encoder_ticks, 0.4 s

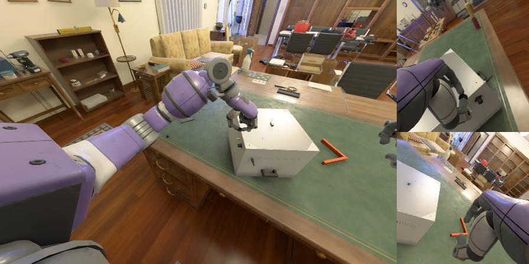R joints 69 37 -15 120 40 -98 22, 545 -216 312, 20 0 -98, 96 18 20, 15, tips 17 26 107, 17 68 108, 7 43 74, -10 40 66. L joints 77 31 -32 96 75 -91 -29, 531 105 228, 0 0 -100, -32 95 0, 4, tips 18 -33 106, 19 -58 108, 6 -44 64, -10 -42 57. Torso joints 430. Base. Head 32 44. Camera 156 44 556, 61 39 -69, 54 -84 0
2836,2474,1878,3415,2506,937,2300,15,17,26,107,17,68,108,7,43,74,-10,40,66,2929,2402,1683,3136,2900,1017,1722,4,18,-33,106,19,-58,108,6,-44,64,-10,-42,57,430,0,0,2048,2418,2549

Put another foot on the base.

2836,2473,1878,3415,2506,936,2301,15,17,25,107,17,68,108,7,43,74,-10,40,66,2966,2332,1641,3074,2910,1006,1656,0,18,-35,105,19,-53,106,6,-44,64,-10,-42,57,430,0,0,2048,2418,2549
